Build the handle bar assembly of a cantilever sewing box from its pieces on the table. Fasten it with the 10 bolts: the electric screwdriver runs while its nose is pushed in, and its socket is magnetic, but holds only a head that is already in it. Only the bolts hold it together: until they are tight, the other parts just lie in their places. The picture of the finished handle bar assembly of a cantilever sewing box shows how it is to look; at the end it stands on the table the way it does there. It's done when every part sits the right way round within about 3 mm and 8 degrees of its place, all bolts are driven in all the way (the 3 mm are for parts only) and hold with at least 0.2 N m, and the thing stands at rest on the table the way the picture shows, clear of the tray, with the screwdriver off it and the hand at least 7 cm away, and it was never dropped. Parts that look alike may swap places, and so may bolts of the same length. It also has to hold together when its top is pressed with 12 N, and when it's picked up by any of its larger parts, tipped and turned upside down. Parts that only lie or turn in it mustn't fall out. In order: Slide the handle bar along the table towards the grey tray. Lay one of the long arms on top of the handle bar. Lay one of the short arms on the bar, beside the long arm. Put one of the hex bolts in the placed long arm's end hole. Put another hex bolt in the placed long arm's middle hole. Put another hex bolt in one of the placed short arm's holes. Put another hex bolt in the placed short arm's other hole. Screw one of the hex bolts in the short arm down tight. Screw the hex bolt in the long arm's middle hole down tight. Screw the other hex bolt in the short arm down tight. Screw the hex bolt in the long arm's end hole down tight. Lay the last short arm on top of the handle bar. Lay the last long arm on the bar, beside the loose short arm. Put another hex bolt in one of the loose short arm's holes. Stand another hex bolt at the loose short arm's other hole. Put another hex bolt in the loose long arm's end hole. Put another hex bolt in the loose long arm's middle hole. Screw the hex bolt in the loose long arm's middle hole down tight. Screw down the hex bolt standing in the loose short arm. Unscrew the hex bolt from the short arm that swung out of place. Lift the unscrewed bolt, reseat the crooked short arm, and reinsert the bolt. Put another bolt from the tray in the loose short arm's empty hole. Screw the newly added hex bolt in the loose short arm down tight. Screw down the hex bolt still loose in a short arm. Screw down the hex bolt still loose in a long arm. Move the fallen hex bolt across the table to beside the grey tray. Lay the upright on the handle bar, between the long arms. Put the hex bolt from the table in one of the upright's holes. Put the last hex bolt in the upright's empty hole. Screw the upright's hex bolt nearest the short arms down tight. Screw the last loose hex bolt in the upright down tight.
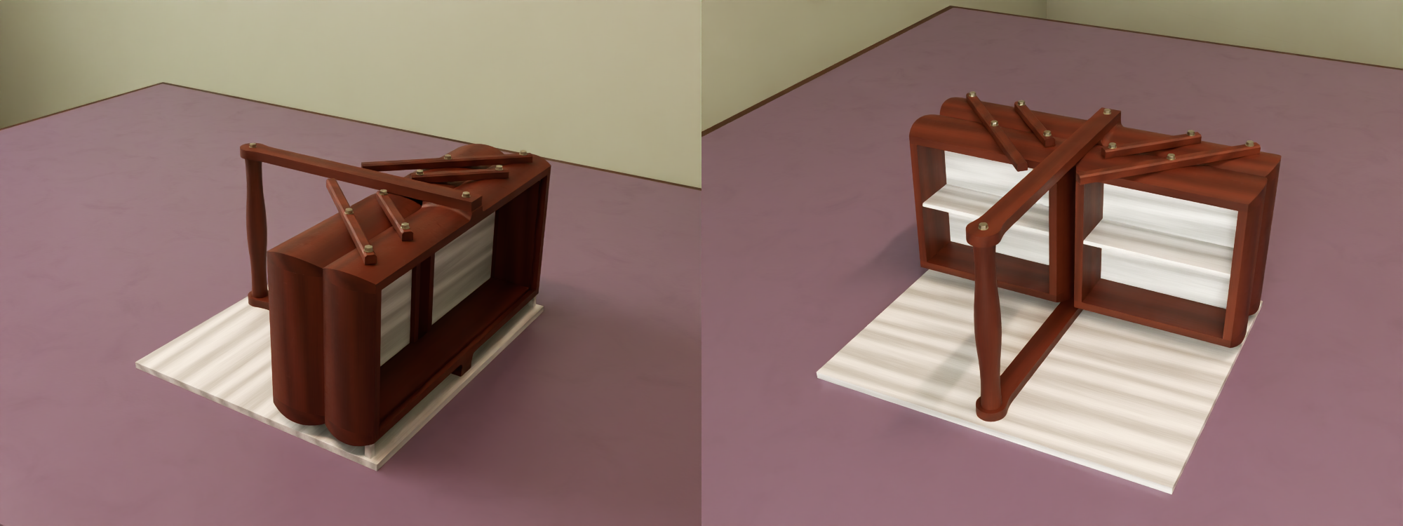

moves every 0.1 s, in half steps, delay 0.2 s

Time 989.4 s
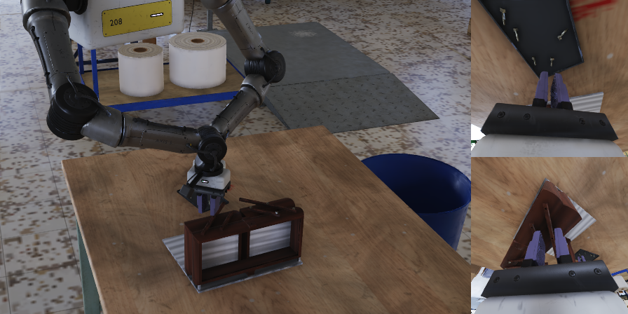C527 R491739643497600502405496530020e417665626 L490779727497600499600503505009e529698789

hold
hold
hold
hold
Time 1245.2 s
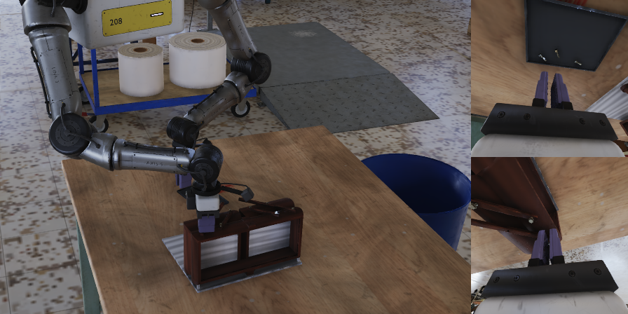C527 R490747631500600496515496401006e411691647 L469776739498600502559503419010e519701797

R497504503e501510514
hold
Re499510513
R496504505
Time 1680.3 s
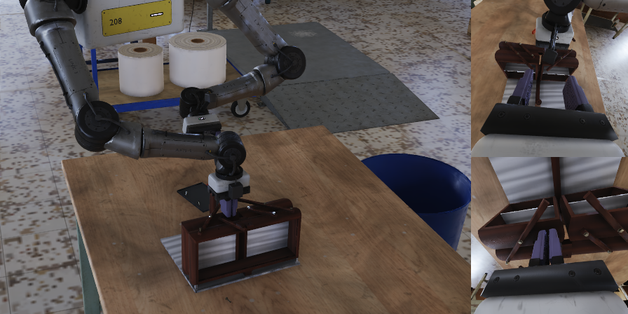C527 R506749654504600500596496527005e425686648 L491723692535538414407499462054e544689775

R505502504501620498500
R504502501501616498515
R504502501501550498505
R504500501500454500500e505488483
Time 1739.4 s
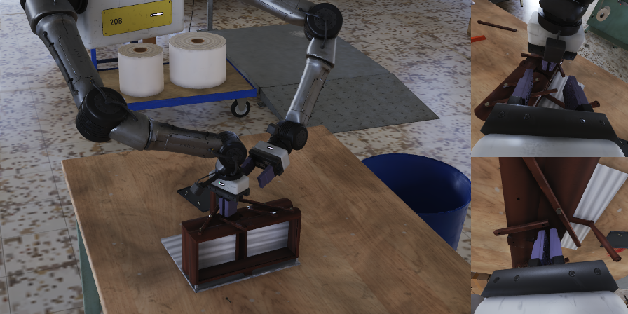C527 R504749657498600503423496563006e430672638 L519732673443537427421500561054e568650750

hold
hold
hold
hold
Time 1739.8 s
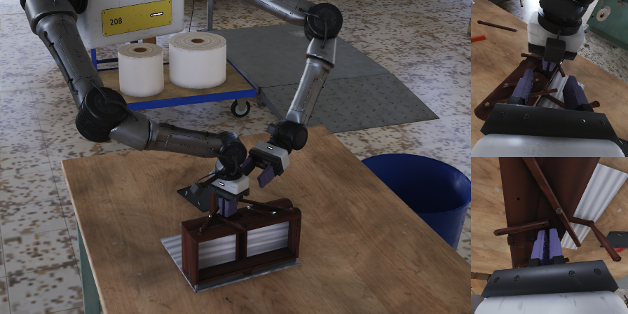C527 R504749657498600503423496563006e430672638 L519732673443537427421500561054e568650750

hold
hold
hold
hold
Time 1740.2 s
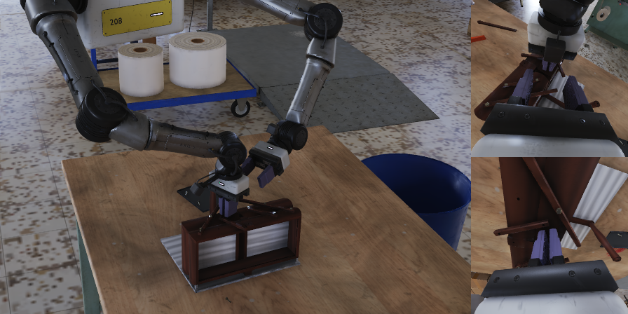C527 R504749657498600503423496563006e430672638 L519732673443537427421500561054e568650750

hold
hold
hold
hold
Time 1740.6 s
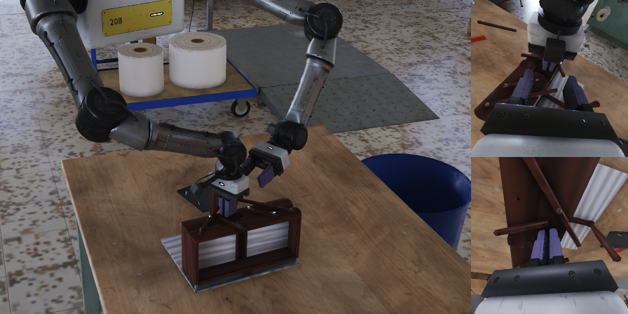C527 R504749657498600503423496563006e430672638 L519732673443537427421500561054e568650750

hold
hold
hold
hold
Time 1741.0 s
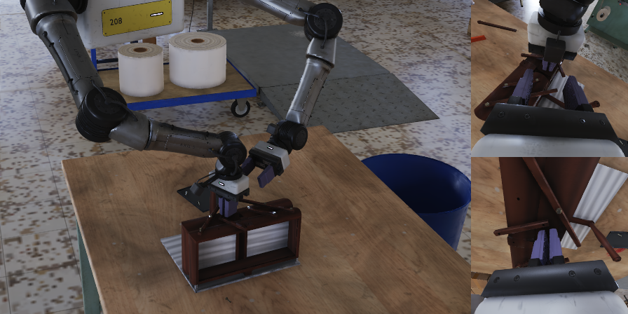C527 R504749657498600503423496563006e430672638 L519732673443537427421500561054e568650750

hold
hold
hold
hold
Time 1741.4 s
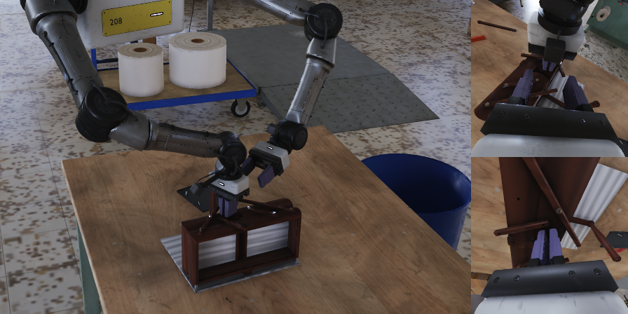C527 R504749657498600503423496563006e430672638 L519732673443537427421500561054e568650750

hold
hold
hold
hold
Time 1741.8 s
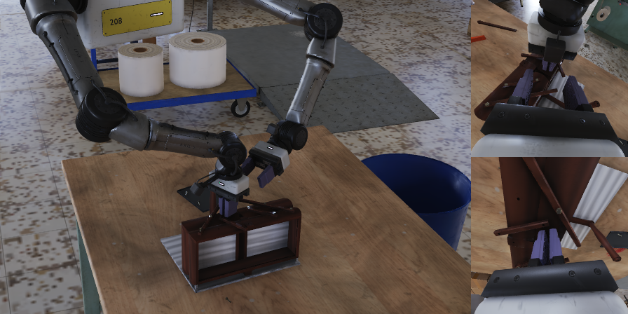C527 R504749657498600503423496563006e430672638 L519732673443537427421500561054e568650750

hold
hold
hold
hold
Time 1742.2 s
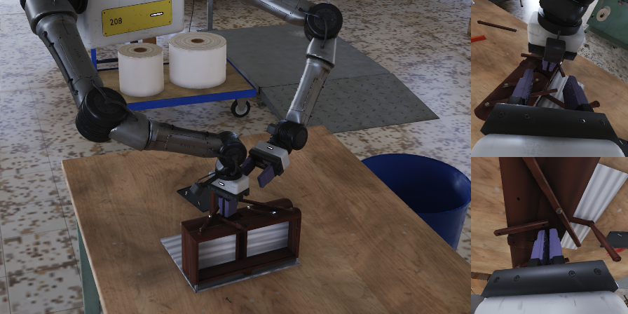C527 R504749657498600503423496563006e430672638 L519732673443537427421500561054e568650750

hold
hold
hold
hold
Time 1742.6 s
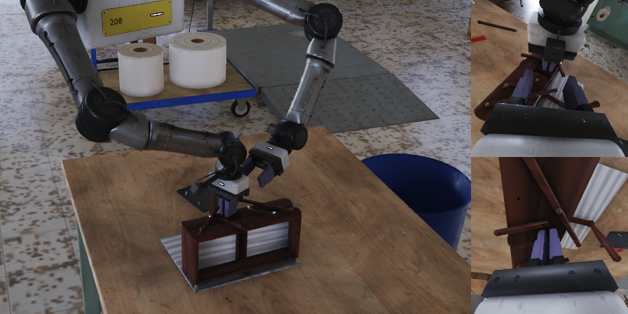C527 R504749657498600503423496563006e430672638 L519732673443537427421500561054e568650750

hold
hold
hold
hold
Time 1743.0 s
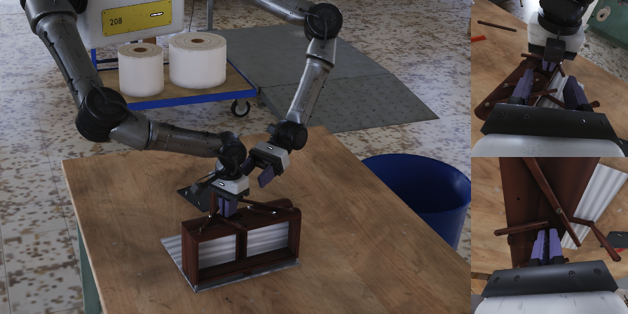C527 R504749657498600503423496563006e430672638 L519732673443537427421500561054e568650750

hold
hold
hold
hold
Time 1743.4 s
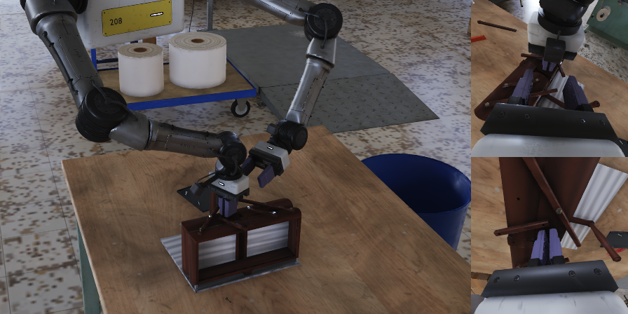C527 R504749657498600503423496563006e430672638 L519732673443537427421500561054e568650750

hold
hold
R500500500500500500514
R500500500500500500504
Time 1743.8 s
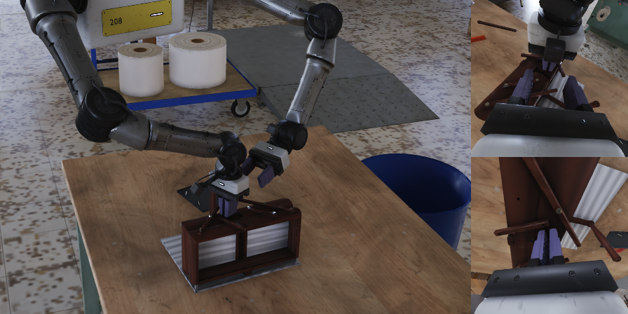C527 R504749657498600503423496563006e430672638 L519732673443537427421500561054e568650750

hold
R500498500
R500496500
hold
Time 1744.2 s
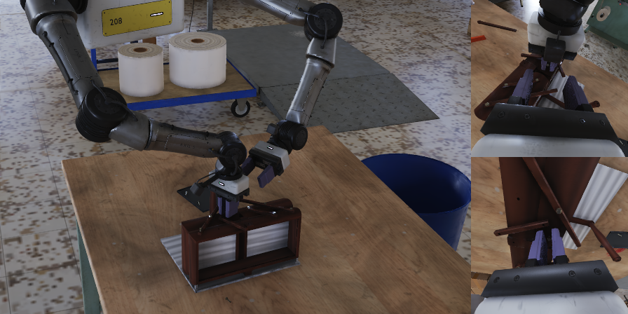C527 R504749657498600503423496563016e430672638 L519732673443537427421500561054e568650750

hold
R500502500
R500502500500500500490
R500500500
hold
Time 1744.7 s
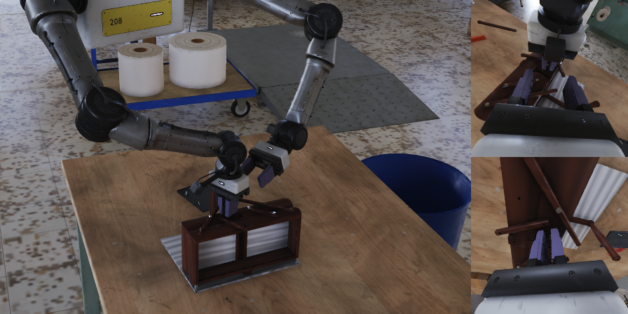C527 R504749657498600503423496564006e430672638 L519732673443537427421500561054e568650750

hold
hold
hold
hold
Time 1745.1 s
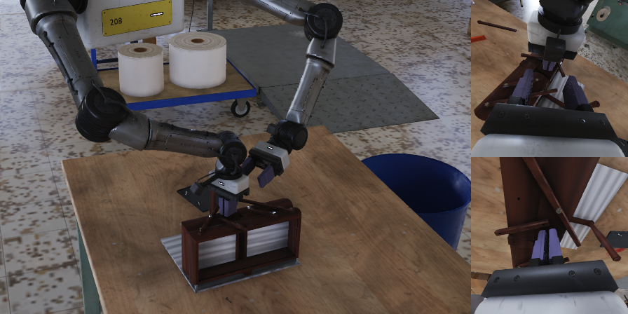C527 R504749657498600503423496564004e430672638 L519732673443537427421500561054e568650750

hold
hold
hold
hold
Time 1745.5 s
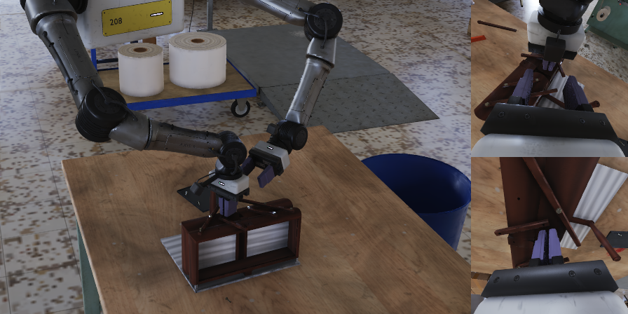C527 R504749657498600503423496564004e430672638 L519732673443537427421500561054e568650750

R498502499 L498504496
R497506500 L494508492
R496510499 L491512489
R494514500 L491514489
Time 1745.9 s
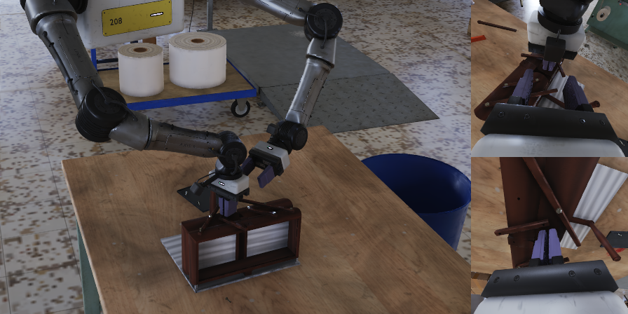C527 R504749657498600503423496564004e430672638 L518733672443537427421500561054e567651749

R493518502 L491512489500502500500
R492522501 L491508492
R490526502
R489530501
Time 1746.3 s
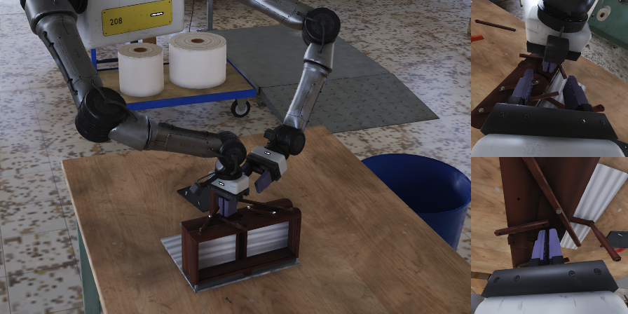C527 R504749657498600503423497564005e430672638 L516736669442537427422500562054e565653746

R487534502
R486536504
R486538504
hold
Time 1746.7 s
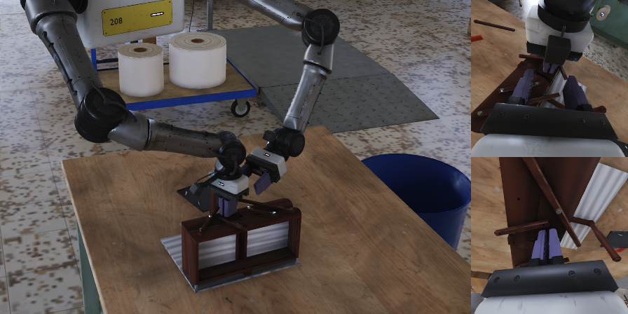C527 R504749657499600503423497563005e429673638 L516736669442537427421500562054e565653746

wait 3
R485538502 L494502500
R483542504 L490504496
R483544504 L484508488
L477512480
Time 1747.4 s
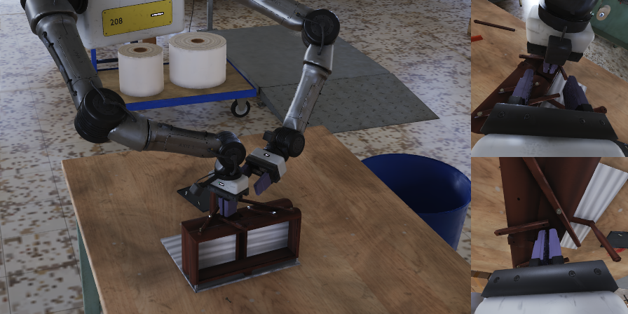C527 R504749657499600503423497563005e429673638 L516736669442537427421500562054e565654745

L476514476
L473514476
L474514478
L478512483
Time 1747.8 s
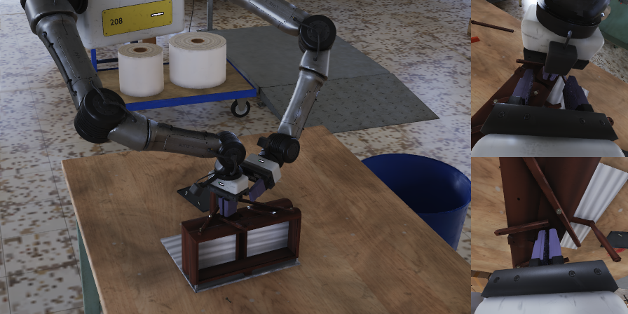C527 R504749657499600503423497563005e429673638 L511739662442537427422500562054e562657740

L485510490
L488508495
L490506496502498501460
L491506498502500501460
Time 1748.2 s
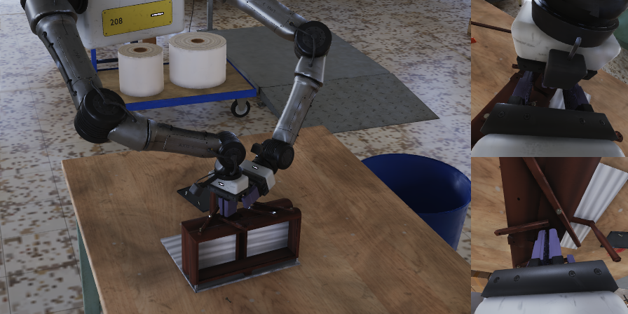C527 R504749657499600503423497563005e429673638 L508741659442537427421500562054e559660737

L493504502500500500460
hold
L496502505
L496502502500500500460
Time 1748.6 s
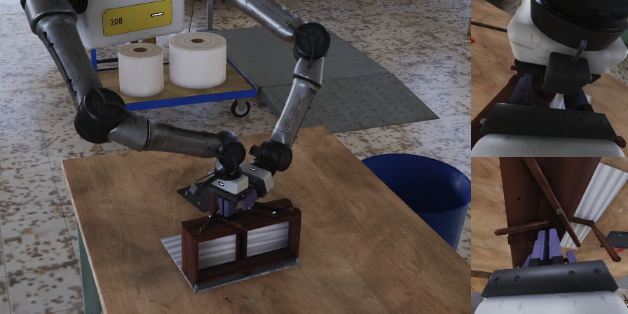C527 R504749657499600503423498563005e429673638 L507741659443537427421499561042e559661737

L497502503500500500462
hold
hold
hold
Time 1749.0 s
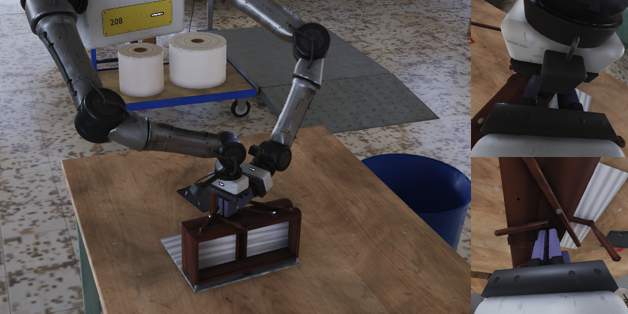C527 R504749657499600503423497564004e429673638 L507741659442537427421500562032e558661737

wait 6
R483544504499490502500 L499502502502490501500
R483544504499476502500 L497500500502474501500
R483544504499466502500 L496500502502464501500
R483544504499464502500e506506508 L494500500500462503500
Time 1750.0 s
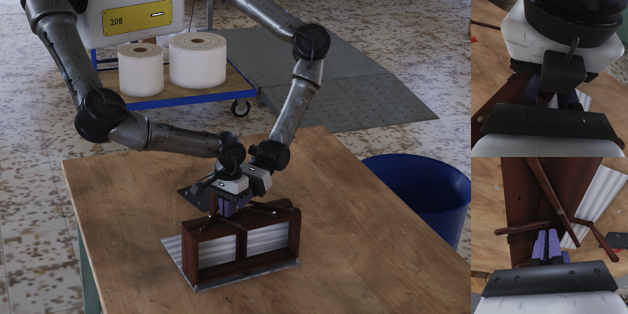C527 R503749657498600503416497554004e429672638 L507741659452537421415500552032e558665743

R483544504499468502500 L497500500500466503500e455588599
R483544504499476502500 L499500502500474503500
R483544504497480503500 L497500500499480504500e473538537
R482544503499482502500 L497498500499480502500
